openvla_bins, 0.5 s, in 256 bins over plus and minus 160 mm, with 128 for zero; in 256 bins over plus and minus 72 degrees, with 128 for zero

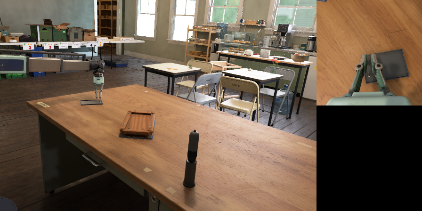R -411 -66 1822, 7 96 -28, -98 1 -21, 11. Base. Camera 578, 6 -95 -31

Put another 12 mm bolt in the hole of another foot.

114 134 151 125 130 128 29 128 128 128
